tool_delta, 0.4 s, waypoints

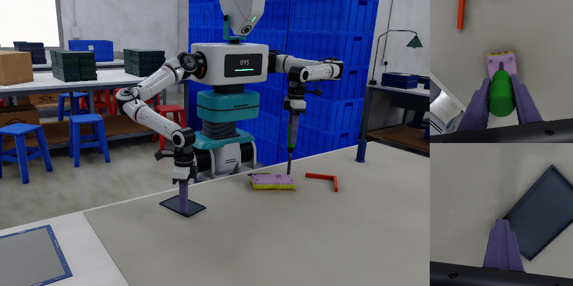R -93 613 1156, 0 100 0, 14 0 99, 0. L 319 432 1419, -1 100 0, 6 0 -100, 32. Base. Camera 1401, 1 31 95, 100 -3 0

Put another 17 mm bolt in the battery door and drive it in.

R499501505500500500501 L500500499500500500468 B500500500
